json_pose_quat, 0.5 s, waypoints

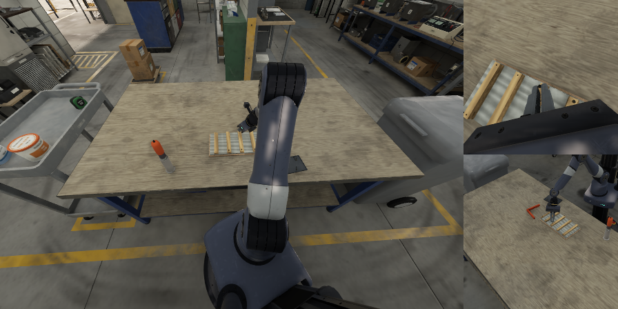R 587 -203 62, 54 17 -83, 33 -94 2, 6. Base. Camera 9 121 688, 55 -25 -80, -42 -91 0
{"arm": {"position": [0.587, -0.203, 0.062], "rotation": [0.039, -0.941, -0.163, -0.293], "gripper": 0.006}, "base": [0.000, 0.000, 0.000]}

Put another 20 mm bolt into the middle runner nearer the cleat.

{"arm": {"position": [0.589, -0.205, 0.058], "rotation": [0.038, -0.943, -0.163, -0.287], "gripper": 0.000}}
